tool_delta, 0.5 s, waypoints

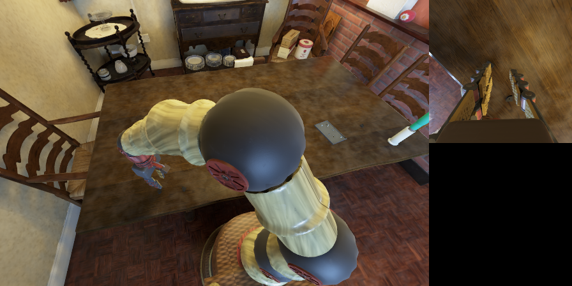R -234 687 292, 1 100 1, 34 -1 94, 33. Base. Camera 1524, 0 82 57, 100 0 0

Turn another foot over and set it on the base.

R508474532501500489500 B500501500
